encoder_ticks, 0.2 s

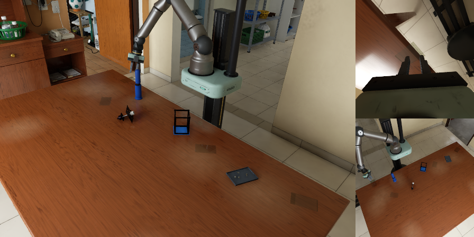R joints 97 48 27 109 -6 24 -129, 224 -467 52, 30 3 -95, -79 57 -23, 26. Torso joints 535. Base. Camera 1292 1105 848, -59 -61 -53, -73 68 4
3153,2595,2353,3289,1983,2326,576,26,535,0,0,2048

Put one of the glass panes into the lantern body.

3209,2611,2387,3296,2030,2318,589,26,535,0,0,2048
